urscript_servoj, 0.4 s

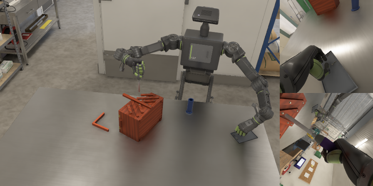R joints 75 53 -39 64 -49 71 34, 633 -313 1172, 90 42 -11, -43 90 -8, 0, tips 35 63 103, 20 37 69, 6 36 68, -9 32 63, -22 38 55. L joints 49 45 -37 57 92 -79 -66, 538 350 781, -9 -5 -99, -47 88 0, 0, tips 18 -36 106, 18 -59 108, 6 -43 74, -10 -40 65, -22 -40 59. Torso joints 369. Base. Camera 1984 52 2090, -77 -21 -60, -27 96 1
servoj([1.3049, 0.9225, -0.6891, 1.1085, -0.8570, 1.2323, 0.5911]) # right
rq_move(255) # right
set_thumb([0.035, 0.063, 0.103]) # right
set_index([0.020, 0.037, 0.069]) # right
set_middle([0.006, 0.036, 0.068]) # right
set_ring([-0.009, 0.032, 0.063]) # right
set_little([-0.022, 0.038, 0.055]) # right
servoj([0.8491, 0.7839, -0.6535, 0.9862, 1.6060, -1.3775, -1.1443]) # left
rq_move(254) # left
set_thumb([0.018, -0.036, 0.106]) # left
set_index([0.018, -0.059, 0.108]) # left
set_middle([0.006, -0.043, 0.074]) # left
set_ring([-0.010, -0.040, 0.065]) # left
set_little([-0.022, -0.040, 0.059]) # left
set_torso([0.369])
set_base([0.000, 0.000, 0.0000])

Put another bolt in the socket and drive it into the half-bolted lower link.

servoj([1.3092, 0.9219, -0.6920, 1.1069, -0.8596, 1.2349, 0.5964]) # right
set_thumb([0.034, 0.066, 0.101]) # right
set_index([0.021, 0.044, 0.057]) # right
set_middle([0.006, 0.044, 0.059]) # right
set_ring([-0.009, 0.042, 0.052]) # right
servoj([0.7634, 0.8316, -0.6219, 1.1005, 1.6119, -1.2911, -1.0356]) # left
set_little([-0.021, -0.040, 0.059]) # left
set_base([0.000, 0.000, 0.0001])
